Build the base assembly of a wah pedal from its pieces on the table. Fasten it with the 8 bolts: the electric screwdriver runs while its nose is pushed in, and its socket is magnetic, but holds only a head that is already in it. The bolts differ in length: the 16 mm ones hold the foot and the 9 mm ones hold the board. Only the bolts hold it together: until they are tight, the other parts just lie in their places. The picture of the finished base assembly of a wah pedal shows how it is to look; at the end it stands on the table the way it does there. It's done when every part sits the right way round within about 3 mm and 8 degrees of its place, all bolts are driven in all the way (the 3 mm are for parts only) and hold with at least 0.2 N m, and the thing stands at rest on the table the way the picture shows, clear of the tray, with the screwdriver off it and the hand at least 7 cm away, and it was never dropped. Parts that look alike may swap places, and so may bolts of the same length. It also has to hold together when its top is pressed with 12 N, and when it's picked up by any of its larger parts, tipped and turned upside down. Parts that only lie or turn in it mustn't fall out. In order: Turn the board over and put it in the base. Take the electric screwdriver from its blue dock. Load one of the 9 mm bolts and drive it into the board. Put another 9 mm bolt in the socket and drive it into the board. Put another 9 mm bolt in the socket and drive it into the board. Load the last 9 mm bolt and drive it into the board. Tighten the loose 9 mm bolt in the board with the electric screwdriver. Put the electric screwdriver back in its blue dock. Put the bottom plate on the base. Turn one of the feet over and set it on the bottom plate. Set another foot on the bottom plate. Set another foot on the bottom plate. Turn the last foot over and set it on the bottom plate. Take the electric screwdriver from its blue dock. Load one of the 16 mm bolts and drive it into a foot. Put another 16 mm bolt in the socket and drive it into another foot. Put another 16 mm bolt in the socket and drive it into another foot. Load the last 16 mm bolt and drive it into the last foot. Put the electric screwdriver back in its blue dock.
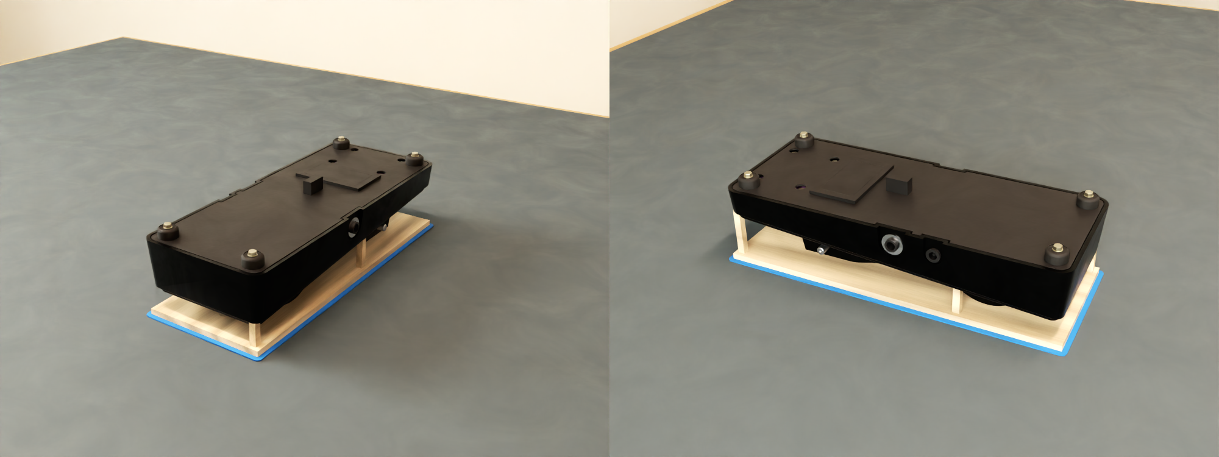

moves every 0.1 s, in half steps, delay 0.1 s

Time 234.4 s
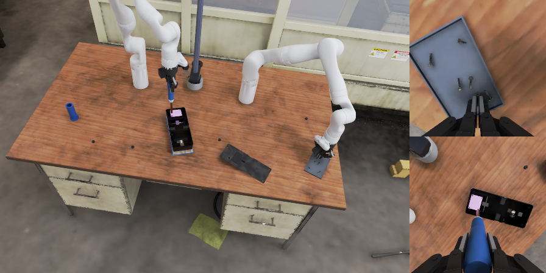C551 R475776548500600501548501412030e414673593 L675840500500600500446500584002e656712559

R560500476499534486500 L468464504500508506500
R577500467501544480500 L439474510501512512500
R589498460504550476500 L417486514501518518500
R595498455504554472500 L405498515501520520500e511500517
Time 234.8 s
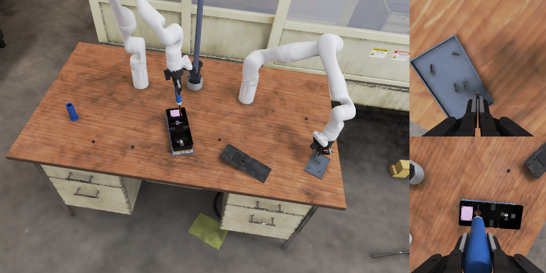C551 R488777542512599500522498403030e418675586 L666834501494600500452497588002e654708563

R597498457506556472500 L398504519500522522500
R595498457508556473500 L395504516500522524500
R595498459512554471500 L396502519498522524500
R595502461514554471500 L397502517498522524500
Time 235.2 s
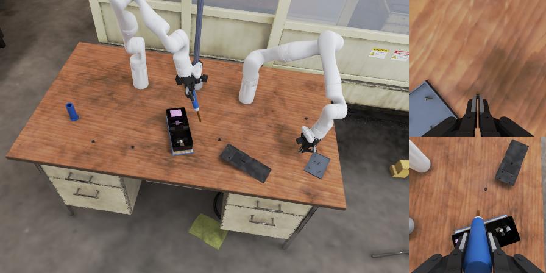C551 R508777533530595498482503402030e423678578 L645834505479598502468491594002e657709565

R593510461516552471500 L399502517496520522500
R595518461518552471500 L401502517496520524500
R589530462522552470500 L401502517494520524500
R585538468524548470500 L399502517494520524500
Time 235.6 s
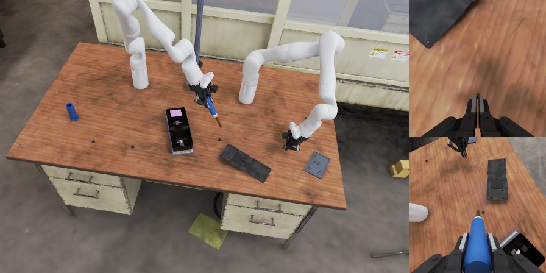C551 R525780526545589496453519414030e428682572 L626835508466594504482489598002e659711566

R576544469522542474500 L396500519494520524500
R572546473520534477500 L398500519492520524500
R561544482513524483500 L403500515492518524500
R545540487507516488500 L407500513492516522500
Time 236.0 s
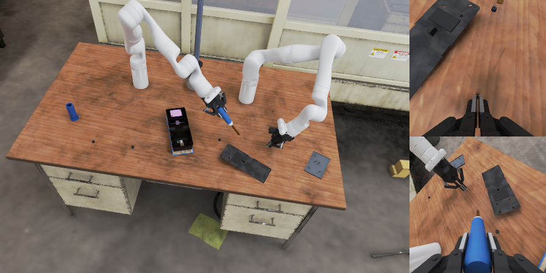C551 R543790519560580494434544439030e436691560 L603835512450586506500493600002e663717564

R530528494 L421500510493514518500
R518520495500502498500 L435502509493512516500
R510508499 L455502507495508512500
L471500506497504508500
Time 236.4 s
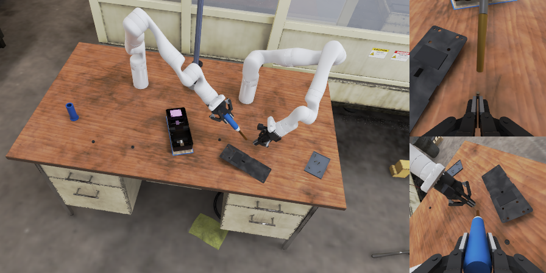C551 R549796518562578493433548443030e440695557 L587835514440580507511499599002e665723562

R500498500 L486500503
hold
L502498500
L502498500
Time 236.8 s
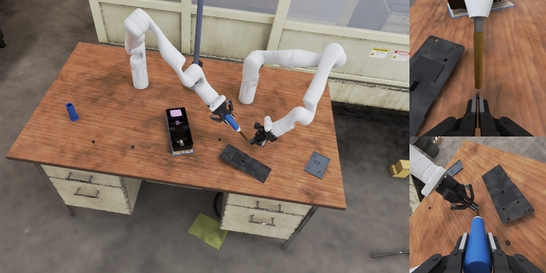C551 R549796518562578493433548443030e440694557 L584835514439579507512500599002e666724561

hold
hold
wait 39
R502498498
R506500498
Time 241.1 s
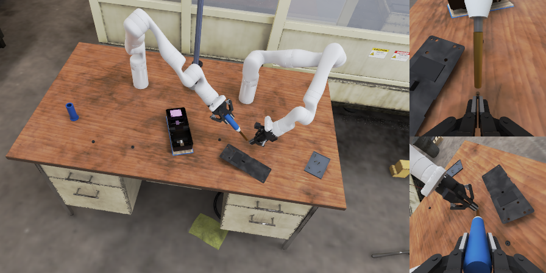C551 R549796518562578493433548443030e440694557 L584835514439579507512500599002e666724562

R508502499
R508502499
R506500498
R504500500
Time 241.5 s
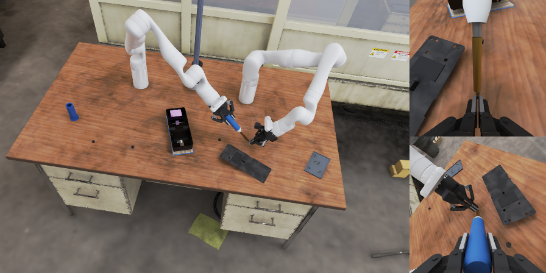C551 R551797517562578493433548443030e441695557 L584835514439579507512500599002e666724562

R502502502
R502502500
hold
R502500498
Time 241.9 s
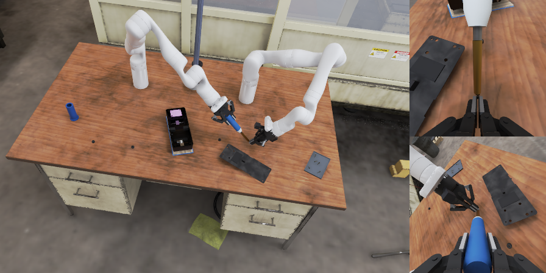C551 R551798518562578493433548443030e442696556 L584835514439579507512500599002e666724562

R500500498
hold
R500502500
hold
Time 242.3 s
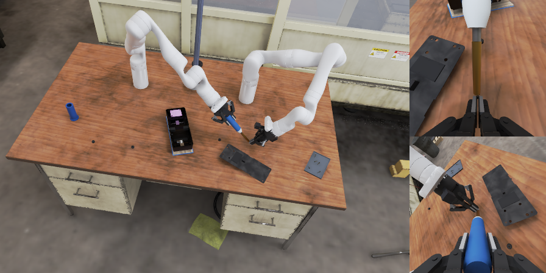C551 R552798517562578493433548443030e442696556 L585835514439579507512500599002e666724562

R500498500 L500498500
L500498500
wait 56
R502498502
R502500504
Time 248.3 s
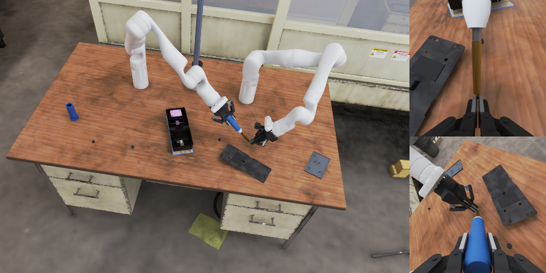C551 R551798517562578493433548443030e442696556 L585835514439579507512500599002e666724562

hold
R500502502504504498500
R500500498514516497500
R500500498520524497500
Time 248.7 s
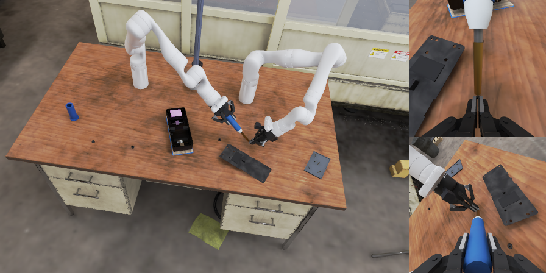C551 R552798518562578492432549446030e443696557 L584835514439579507512500599002e666724562

R500498498522528498500
R502498498522528498500
R504498498522530498500
R504500500522530498500
